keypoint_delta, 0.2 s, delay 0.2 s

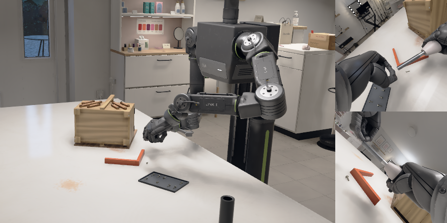R -62 553 1635, -66 72 -22, -66 -69 -29, 0, tips 14 41 101, 18 46 104, 4 29 98, -11 39 103, -23 38 90. L -23 527 1507, -2 97 22, 100 0 8, 0, tips 18 -37 90, 16 -42 91, 5 -38 53, -8 -36 47, -18 -35 43. Base. Camera 622, 1 26 97, 100 -4 0

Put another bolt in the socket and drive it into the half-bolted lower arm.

R500499504500500500500500500t506516492i498482491m500499499l500499499 L500491496500500499500500500t500484488i504515489m500500500r500501500l500500500 B500500500
